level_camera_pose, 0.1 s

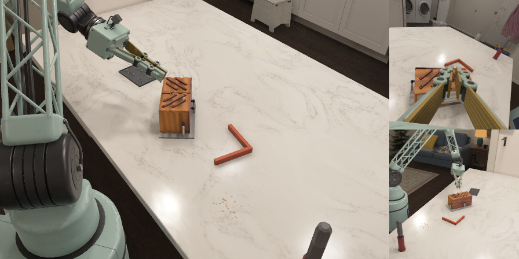R -117 648 1040, 82 39 -41, -38 -16 -91, 6. Base. Camera 822, 0 65 76, 100 0 0
R471662510582539459462484409006 B500500500

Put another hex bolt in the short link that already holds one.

R475663500581522446446490416005
